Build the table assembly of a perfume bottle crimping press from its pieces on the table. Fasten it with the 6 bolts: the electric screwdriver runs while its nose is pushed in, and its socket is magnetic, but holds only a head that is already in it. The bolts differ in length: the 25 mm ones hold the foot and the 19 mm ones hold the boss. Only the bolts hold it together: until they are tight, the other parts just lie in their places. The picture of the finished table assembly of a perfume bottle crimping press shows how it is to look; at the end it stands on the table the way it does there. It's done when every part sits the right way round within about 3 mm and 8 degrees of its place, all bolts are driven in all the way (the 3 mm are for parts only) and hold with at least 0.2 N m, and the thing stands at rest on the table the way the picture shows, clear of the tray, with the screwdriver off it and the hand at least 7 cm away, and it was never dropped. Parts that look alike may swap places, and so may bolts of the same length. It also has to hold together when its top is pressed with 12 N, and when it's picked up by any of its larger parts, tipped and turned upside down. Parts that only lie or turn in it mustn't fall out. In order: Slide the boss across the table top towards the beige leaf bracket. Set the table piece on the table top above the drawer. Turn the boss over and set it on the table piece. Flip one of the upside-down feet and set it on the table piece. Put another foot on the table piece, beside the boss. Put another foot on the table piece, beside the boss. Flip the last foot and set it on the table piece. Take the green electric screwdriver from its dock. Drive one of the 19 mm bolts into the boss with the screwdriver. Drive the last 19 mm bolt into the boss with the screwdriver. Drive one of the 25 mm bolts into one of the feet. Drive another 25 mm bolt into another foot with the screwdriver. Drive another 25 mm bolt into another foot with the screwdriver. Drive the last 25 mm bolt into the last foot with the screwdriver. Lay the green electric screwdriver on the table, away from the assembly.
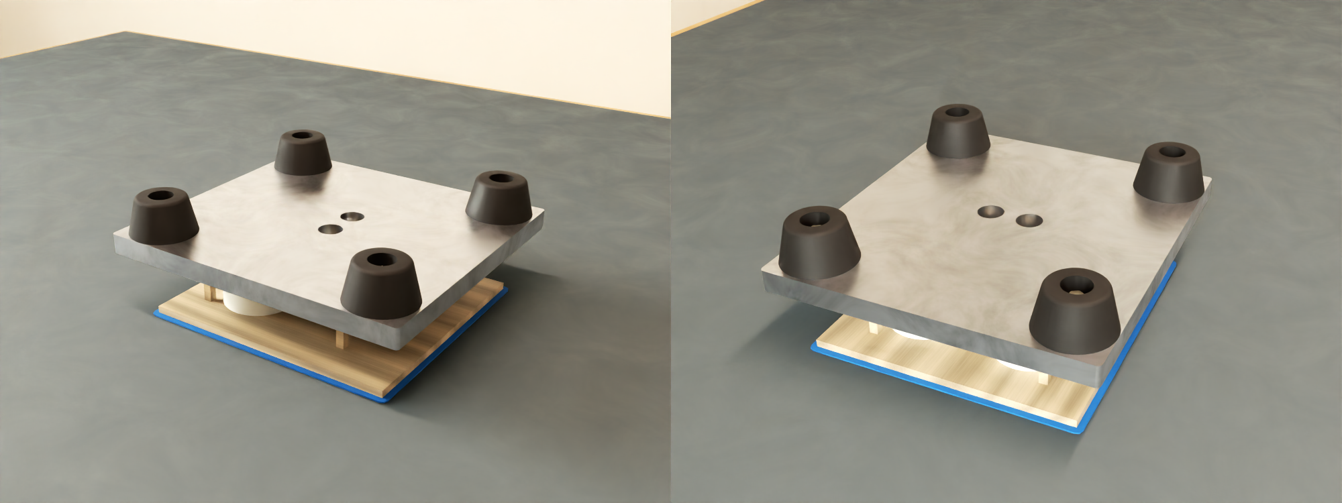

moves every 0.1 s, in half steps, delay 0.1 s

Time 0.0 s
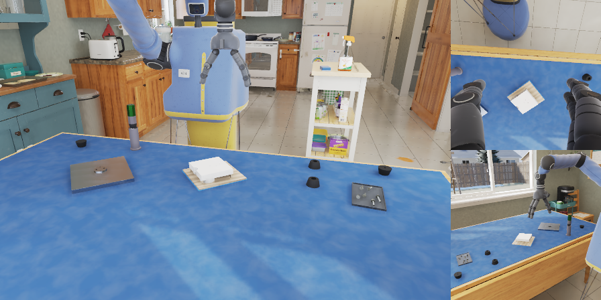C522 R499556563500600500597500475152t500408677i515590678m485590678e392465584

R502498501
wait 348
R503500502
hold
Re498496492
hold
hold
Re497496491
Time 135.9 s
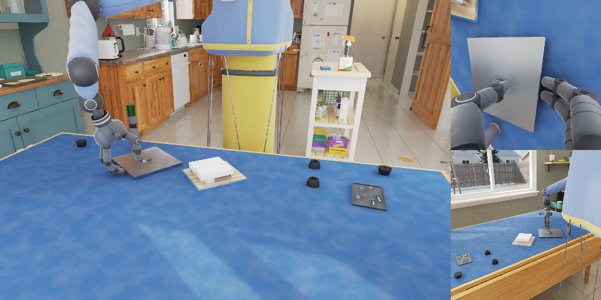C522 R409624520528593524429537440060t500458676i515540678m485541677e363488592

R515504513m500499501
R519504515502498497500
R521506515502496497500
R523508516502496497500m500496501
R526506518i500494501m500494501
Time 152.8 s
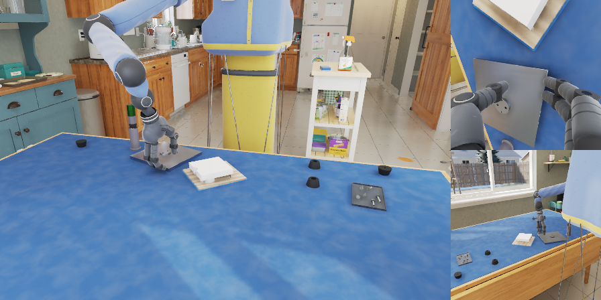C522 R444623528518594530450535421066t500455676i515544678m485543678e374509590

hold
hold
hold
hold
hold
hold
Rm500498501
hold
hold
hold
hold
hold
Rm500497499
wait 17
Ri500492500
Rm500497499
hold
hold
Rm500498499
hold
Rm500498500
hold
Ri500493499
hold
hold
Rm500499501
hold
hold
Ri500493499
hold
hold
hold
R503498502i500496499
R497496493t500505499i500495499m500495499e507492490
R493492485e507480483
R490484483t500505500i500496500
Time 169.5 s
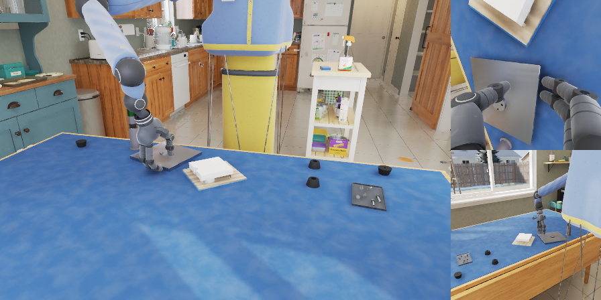C522 R440623526520593532449538423060t500458676i515540678m485540678e375487580

hold
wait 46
R504500505
R505504506
R507504507
R508506510
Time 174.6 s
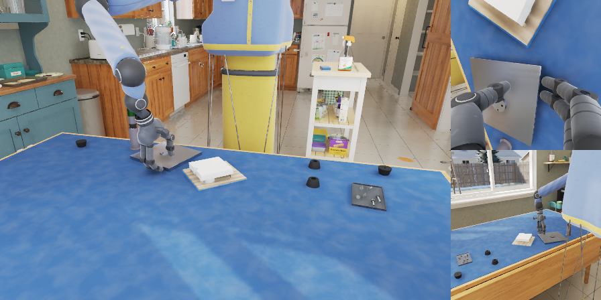C522 R441624526520593531449537423060t500458676i515540678m485540678e374488580

R509504511
R513504514503496499500m500501501
R515504517503494499500
R518506520501490498500
R524506521502488497500
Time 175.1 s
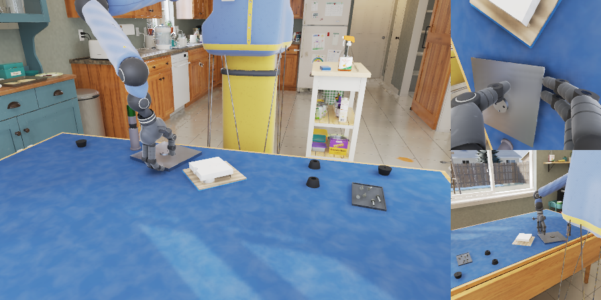C522 R442623528519593531450536421063t500458676i515544678m485543678e374487580

R526506523504488498500m500497500
R523506523504488498500i500495501m500497501
R523506523504488498500
R523506526504488498500
R500500500500500500500t500498500i500496500m500498500
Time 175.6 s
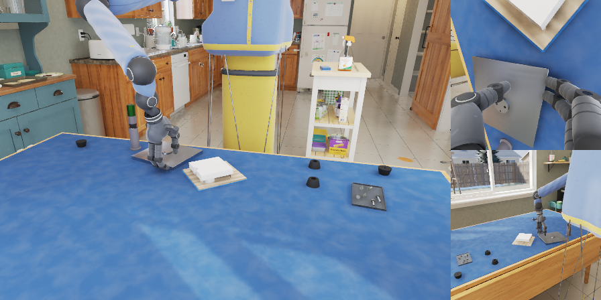C522 R446623531516594531456535417064t500458676i515544678m485544679e375487579

R500498500
hold
hold
hold
Rm500499499
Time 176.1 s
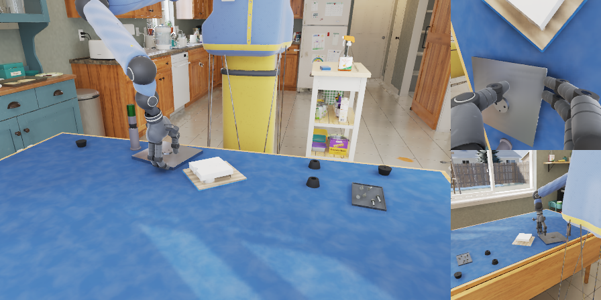C522 R445623530516594531456535417065t500456676i515543678m485543678e375487579

Ri500497499
hold
hold
hold
Ri500496500
Rm500499500
hold
hold
hold
hold
hold
Rm500499501
hold
hold
hold
Rm500498500
Ri500495500
hold
Rm500498499
hold
hold
hold
hold
Rm500499500
Ri500496499
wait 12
Rm500499500
hold
Ri500495500
Rm500499500
hold
Rm500499500
Rm500499500
Rm500499500
Rm500499500
Rm500499500
Rm500499500
Rm500499500
Rm500499500
Rm500499500
Rm500499500
Rm500499500
Rm500499500
Rm500499500
Rm500499500
Rm500500501
Ri500497500m500499500
R497496493t500504499i500496499m500496499
R491492484t500510499i500492499m500492499
R491484482t500516497i500488498m500488498
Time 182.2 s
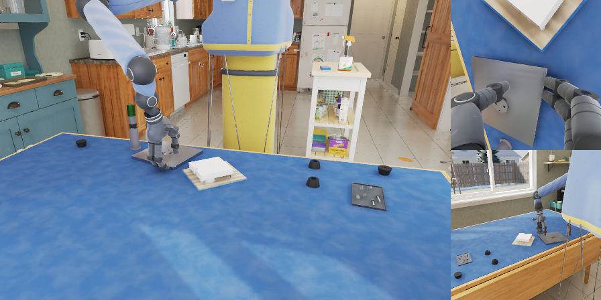C522 R445623529516594531457535417060t500458676i515540678m485541678e376487579

R493476485t500498501i500501501m500501501
R494462491i500505501
R496446495m500507501
R498438496m500503500e491466499
R499442497t500499500
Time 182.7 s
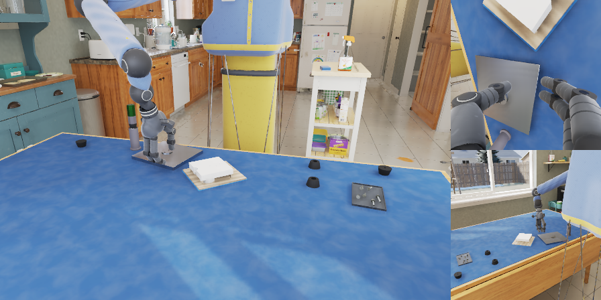C522 R443614526516594531457535417059t500458677i515540678m485540678e374481579

R501464498
R503486499
hold
hold
hold
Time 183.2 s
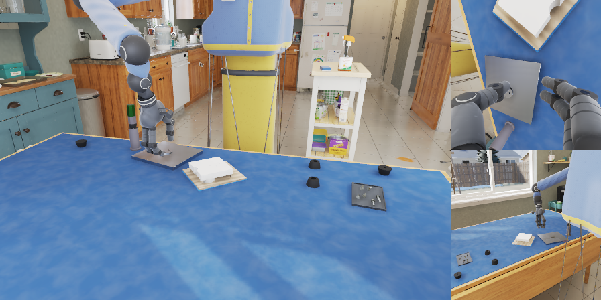C522 R442608525516594531457535417060t500458677i515540678m485540678e373478579

hold
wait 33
R503480502
R505460503e497468498
R505470506501502498500e501462491
R507500507504506498500
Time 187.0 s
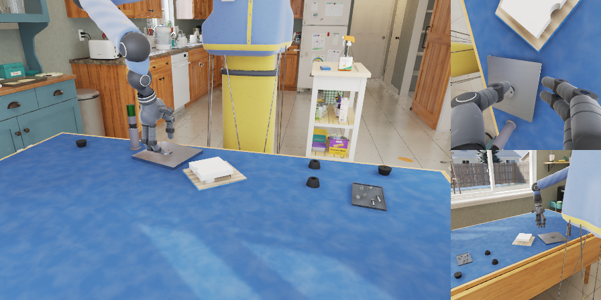C522 R443603525516594531457535417060t500458677i515540678m485540678e372472578

R505528506504506498500e510516492
R506538502501504498500
R504528501501504498500
R503510502500502500500
hold
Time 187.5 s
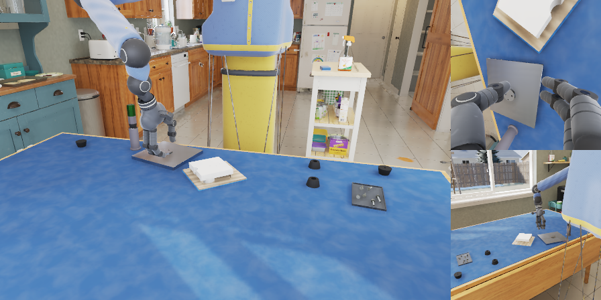C522 R444610526519592533453538420060t500458677i515540678m485540678e374476578

hold
hold
hold
hold
hold
hold
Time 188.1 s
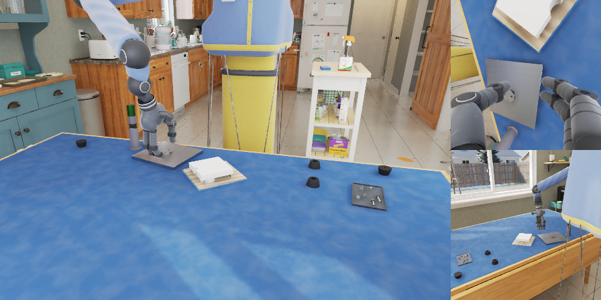C522 R444610526519593533454538420060t500458677i515540678m485540678e374476578

hold
hold
R502498501
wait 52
R503502502
R503518502
R505536503
R504544505
R501542506
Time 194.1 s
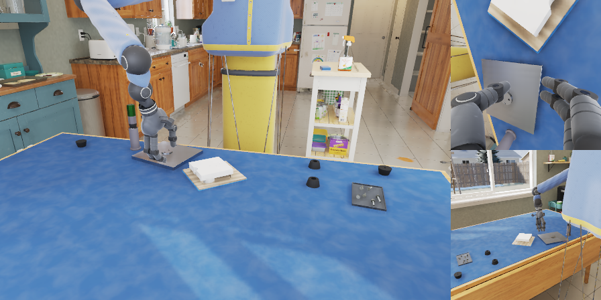C522 R444617527519592533454538420060t500458677i515540678m485540678e376481577

R501534506e512520496
R502524504
hold
R502502504
hold
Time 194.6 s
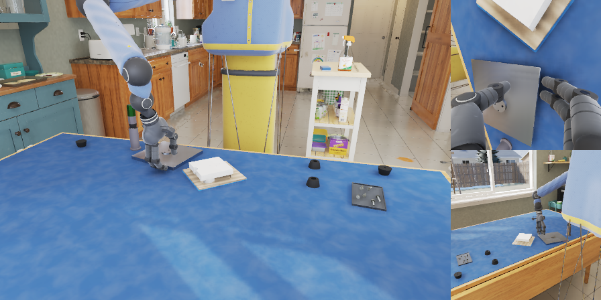C522 R444623527519593533454538420060t500458677i515540678m485540678e377484577

hold
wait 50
R503500502
R505502506
R506504509
R506504509
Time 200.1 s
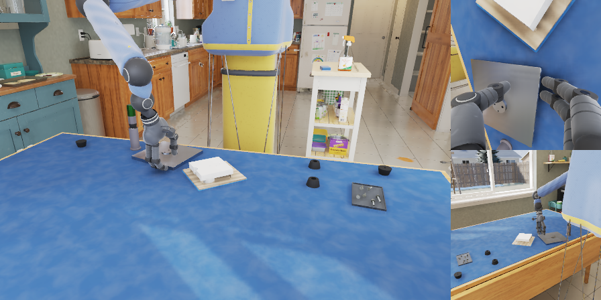C522 R445623528519593532454537420060t500458677i515541678m485540678e377484577

R508506510
R510504514503498499500
R513504516503494499500
R516504519503492499500
R521506522504490498500i500498501
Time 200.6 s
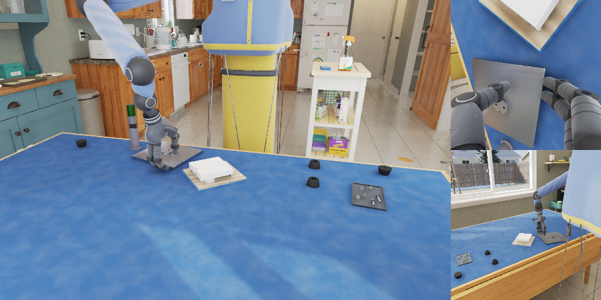C522 R446623530517593532456536418063t500458677i515544678m485543678e377484577

R525506524504488498500
R525504524501488498500i500496501
R523506526501486498500m500497501
R522506528503486499500i500495500m500496501
R523506526503486499500i500494500
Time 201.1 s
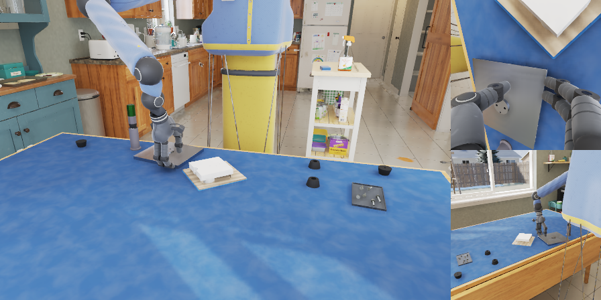C522 R450623534514593534464537414063t500458677i515544678m485543677e378484576

R523508526503486499500m500495501
R502500501501500498500t500499500i500497500m500498500
hold
Ri500498500
hold
